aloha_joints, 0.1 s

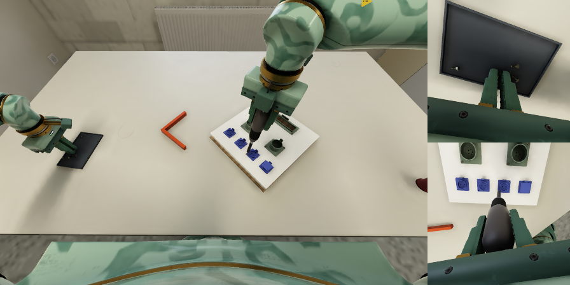R joints 116 35 -98 118 -111 102 -95, 423 -117 211, 0 0 -100, -57 -82 0, 34. L joints 99 76 -115 85 -109 74 -104, 451 526 18, 0 0 -100, -100 5 0, 6. Torso joints 256. Base. Head 0 58. Camera 170 0 515, 53 0 -85, 0 -100 0
[1.732, 1.319, -2.013, 1.486, -1.901, 1.292, -1.817, 0.06, 2.024, 0.612, -1.705, 2.064, -1.934, 1.789, -1.661, 0.31, 0.256, 0.000, 0.000, 0.000, 0.000, 1.013]

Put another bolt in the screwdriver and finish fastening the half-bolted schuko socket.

[1.728, 1.315, -2.013, 1.487, -1.899, 1.287, -1.816, 0.06, 2.025, 0.611, -1.704, 2.063, -1.933, 1.791, -1.661, 0.00, 0.255, 0.000, 0.000, 0.000, 0.000, 1.013]
